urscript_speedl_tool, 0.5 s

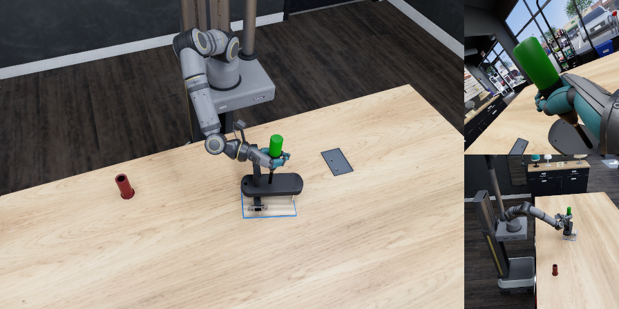R 167 823 649, 92 17 35, 36 -6 -93, 0, tips 13 42 100, 19 48 102, 4 33 101. Base. Camera 1789, 0 79 62, 100 0 0

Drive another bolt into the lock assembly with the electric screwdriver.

speedl(in_tool([-0.002, 0.001, -0.001, 0.00, 0.00, 0.00]), a=5)
rq_move(255)
set_thumb([0.001, -0.002, 0.002])
set_index([0.000, 0.002, 0.002])
set_middle([0.000, 0.000, 0.000])
set_base([0.000, 0.000, 0.000])
